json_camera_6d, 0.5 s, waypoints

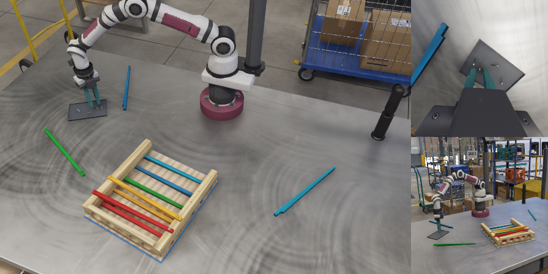R -435 -135 1450, 2 68 73, -76 48 -43, 18. Camera 1741, -2 -68 -73
{"arm": {"position": [-0.435, -0.135, 1.450], "rotation": [0.647, 0.546, -0.532, -0.762, 0.484, -0.430], "gripper": 0.018}}

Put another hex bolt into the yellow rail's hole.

{"arm": {"position": [-0.434, -0.129, 1.456], "rotation": [0.656, 0.541, -0.527, -0.755, 0.490, -0.437], "gripper": 0.011}}
